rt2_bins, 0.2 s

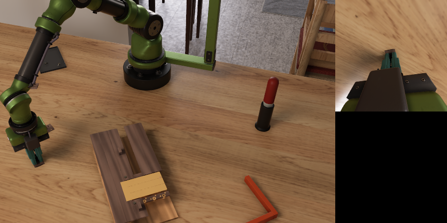R 474 -167 17, 0 0 -100, 77 -64 0, 8. Camera 1050 395 856, -70 -21 -68, -29 96 1

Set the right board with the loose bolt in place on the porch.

0 128 128 128 128 128 128 254
